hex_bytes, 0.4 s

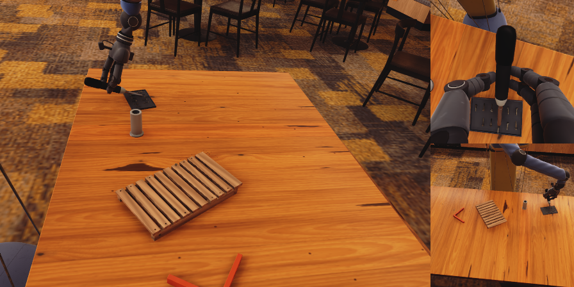R -348 640 1205, -31 92 -25, -43 10 90, 22, tips 0 -22 175, 15 22 177, -15 22 177. Base. Camera 708, 6 58 81, 100 -10 0

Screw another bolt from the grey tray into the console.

7C87FF80E800800800F45800800800800800800800800800800800800
